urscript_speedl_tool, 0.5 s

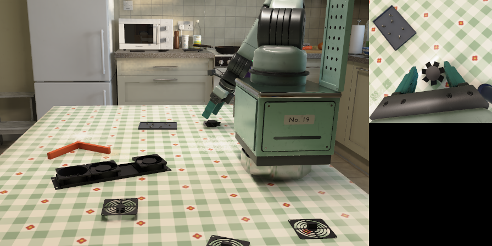R 106 344 1476, -43 87 25, 49 0 87, 67. Camera 400, 0 25 97, 100 -1 0

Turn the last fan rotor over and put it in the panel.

speedl(in_tool([-0.019, 0.004, 0.029, 0.06, 0.00, -0.11]), a=5)
rq_move(102)
